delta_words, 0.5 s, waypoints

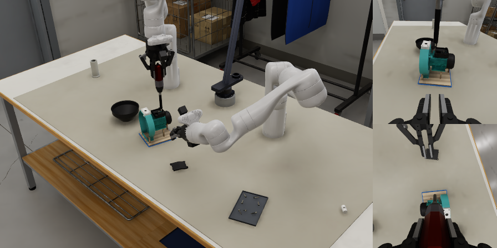R -136 742 1516, 0 100 0, -94 0 -35, 30. L -66 931 1397, -43 43 79, 86 -6 50, 11. Camera 1095, -2 54 84, 100 4 0

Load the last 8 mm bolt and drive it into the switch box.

R left 20 away 60 ccw 33 close 11 L right 70 down 30 near 90 tipnear 15 ccw 9 tipright 15 open 5
